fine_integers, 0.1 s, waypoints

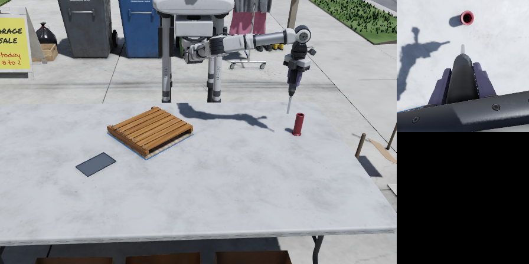R 643 441 1060, 1 0 -100, 79 62 1, 34. Base. Camera 2082 -106 1727, -84 7 -54, 6 100 2
64274,44139,106037,13736,28201,86,3386,0,0,0

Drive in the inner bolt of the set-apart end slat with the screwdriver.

65352,41344,105951,14185,28044,-29,2041,1,-19,1
